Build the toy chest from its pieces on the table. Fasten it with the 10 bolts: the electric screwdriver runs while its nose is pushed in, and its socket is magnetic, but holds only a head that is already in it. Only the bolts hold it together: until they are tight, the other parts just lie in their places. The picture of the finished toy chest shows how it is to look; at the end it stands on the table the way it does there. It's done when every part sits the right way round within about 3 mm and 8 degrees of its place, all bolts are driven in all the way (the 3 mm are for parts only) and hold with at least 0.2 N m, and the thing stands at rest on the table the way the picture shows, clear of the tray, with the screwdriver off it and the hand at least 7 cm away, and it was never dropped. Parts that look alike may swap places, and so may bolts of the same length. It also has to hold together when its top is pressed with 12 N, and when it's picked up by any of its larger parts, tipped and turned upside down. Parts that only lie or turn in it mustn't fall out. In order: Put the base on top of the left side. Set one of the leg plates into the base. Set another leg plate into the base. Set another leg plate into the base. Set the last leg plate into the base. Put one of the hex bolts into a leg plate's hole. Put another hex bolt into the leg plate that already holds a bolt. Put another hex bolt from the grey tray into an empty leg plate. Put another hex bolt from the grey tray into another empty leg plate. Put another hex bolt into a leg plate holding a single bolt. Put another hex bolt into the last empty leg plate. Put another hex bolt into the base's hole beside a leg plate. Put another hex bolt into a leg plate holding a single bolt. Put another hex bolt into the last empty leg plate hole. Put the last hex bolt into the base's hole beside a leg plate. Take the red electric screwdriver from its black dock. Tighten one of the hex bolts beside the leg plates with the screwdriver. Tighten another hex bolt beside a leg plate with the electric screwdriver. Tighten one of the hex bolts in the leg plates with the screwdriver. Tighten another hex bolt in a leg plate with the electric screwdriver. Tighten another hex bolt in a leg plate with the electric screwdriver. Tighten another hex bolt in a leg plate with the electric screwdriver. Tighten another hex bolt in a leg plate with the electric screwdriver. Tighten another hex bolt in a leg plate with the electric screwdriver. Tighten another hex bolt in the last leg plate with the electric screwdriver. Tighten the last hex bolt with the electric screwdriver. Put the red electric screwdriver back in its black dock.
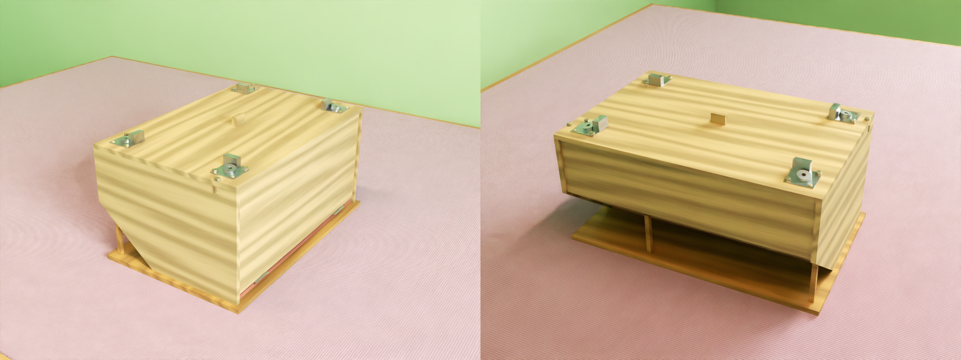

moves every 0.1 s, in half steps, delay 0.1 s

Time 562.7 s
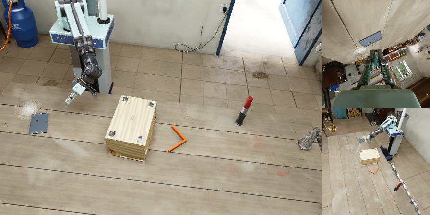C549 R399794506439573470494458409006e425746544

R633464518485544462500
R634466519485544462500
R637468520485544462500
R640470520485544462500
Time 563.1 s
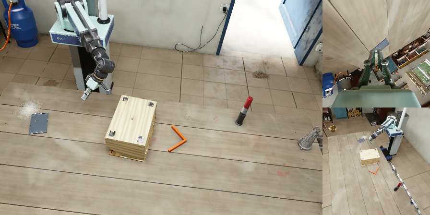C549 R423788509450583477463455419006e439736543

R639476519485544462500
R638480517485544462500
R636482516485544462500
R636484516485544462500
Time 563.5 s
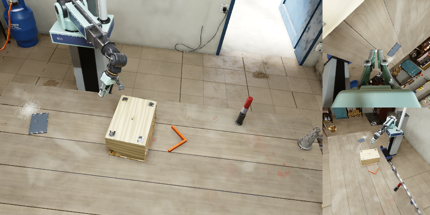C549 R444784511462590480438459433006e449731543

R636486516485542462500
R637488513486542460500
R640494513486544460500
R640500510484544460500
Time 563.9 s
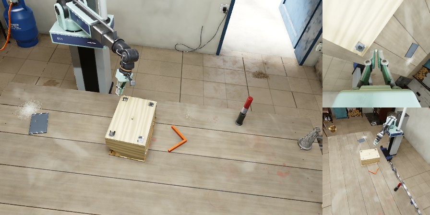C549 R467782514477595479416470455006e462727545

R640510510485544462500
R639518512485542462500
R627530513488536467500
R607542512491526474500
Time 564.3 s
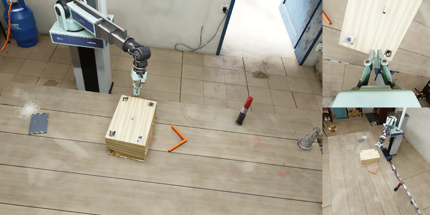C549 R491782515492596474403487480006e476727548

R575548508494516485500
R545546505
R518536502
R507526500
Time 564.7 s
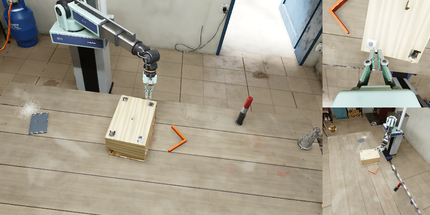C549 R506789516500596470400497493006e486733551

R500518500
R500514500
hold
hold
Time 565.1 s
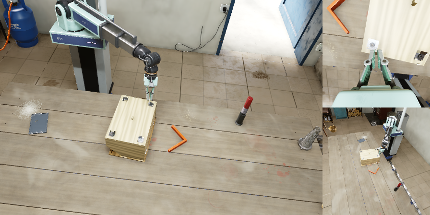C549 R507793516500595470400498493006e486737551

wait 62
R500502500
R501506502
hold
R503506500
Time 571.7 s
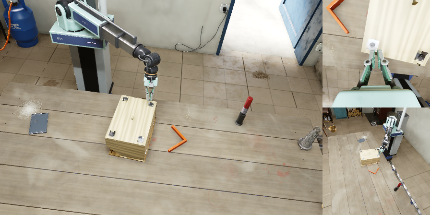C549 R507794516500595470400498493006e486737551

hold
R502504499
hold
hold
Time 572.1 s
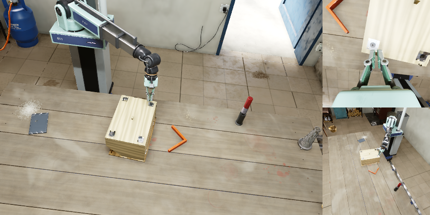C549 R508795516500595470400498493006e487738551

R502502499
hold
R502504499
R500506500
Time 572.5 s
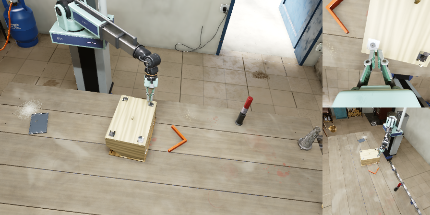C549 R508795516500595470400498493006e487738551

R500508500
hold
hold
hold
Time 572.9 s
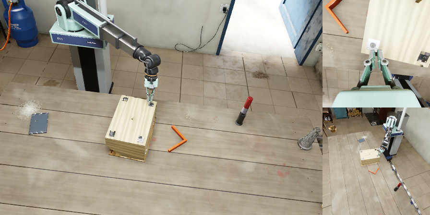C549 R508796516500595470400498493006e487739551

hold
hold
hold
hold
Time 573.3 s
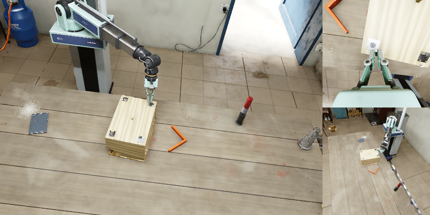C549 R508796516500595470400498493006e487739551

hold
hold
hold
hold
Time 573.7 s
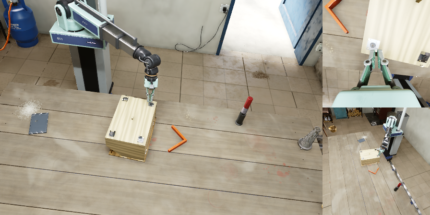C549 R508796516500595470400498493006e487739551

hold
hold
hold
hold
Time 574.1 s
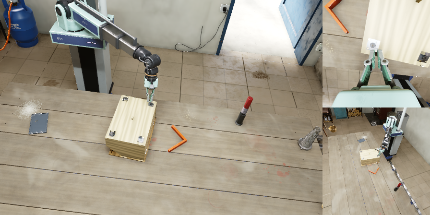C549 R508796516500595470400498493006e487739551

hold
hold
hold
hold
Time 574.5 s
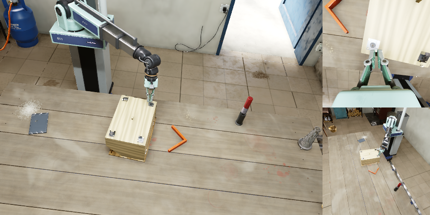C549 R508796516500595470400498493006e487739551

hold
hold
hold
hold
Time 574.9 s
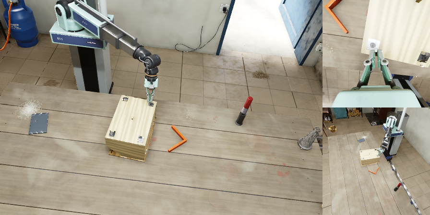C549 R508796516500595470400498493006e487739551

hold
hold
hold
hold
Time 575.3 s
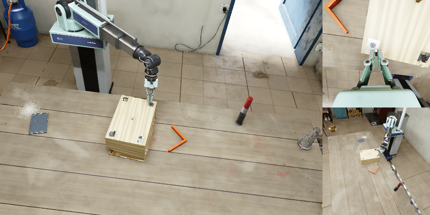C549 R508796516500595470400498493006e487739551

hold
hold
hold
hold
hold
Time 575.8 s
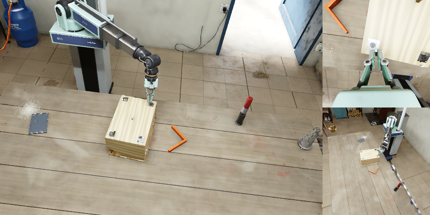C549 R508796516500595470400498493006e487739551

hold
hold
hold
hold
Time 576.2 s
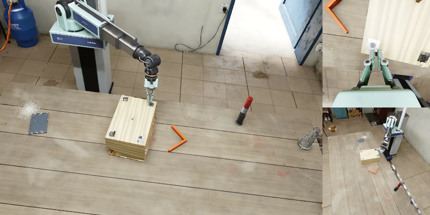C549 R508796516500595470400498493006e487739551

hold
R500500500500500500514
R500500500500500500510
hold
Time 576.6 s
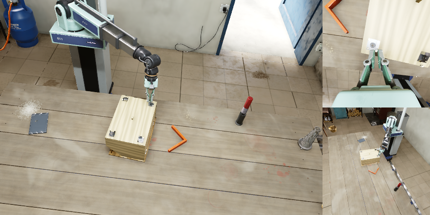C549 R508796516500595470400498493017e487739551

hold
R500500500
R499486498499500498500
R496464498498502497500
